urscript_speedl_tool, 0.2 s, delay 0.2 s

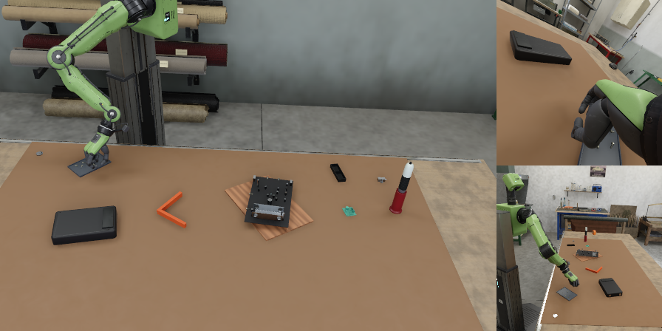R -554 1157 1489, 1 99 -13, -64 -9 -77, 3, tips 18 33 106, 18 60 108, 6 43 74, -10 40 66. Base. Camera 1953, 3 60 80, 100 -4 0

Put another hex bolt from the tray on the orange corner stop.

speedl(in_tool([-0.108, -0.024, -0.012, 0.06, -0.11, 0.00]), a=5)
rq_move(246)
set_thumb([0.000, 0.000, 0.000])
set_index([0.000, 0.000, 0.000])
set_middle([0.000, 0.000, 0.000])
set_ring([0.000, 0.000, 0.000])
set_base([0.000, 0.000, 0.00])
